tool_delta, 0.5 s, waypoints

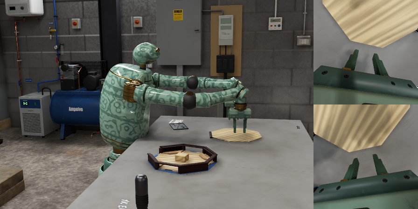R 442 541 1981, 0 100 0, 100 0 -9, 41. L 471 540 2287, 0 100 -1, -100 0 9, 40. Base. Camera 1373, 0 19 98, 100 2 0

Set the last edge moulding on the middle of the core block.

R501500510500500500534 L499500510500500501539 B500500501
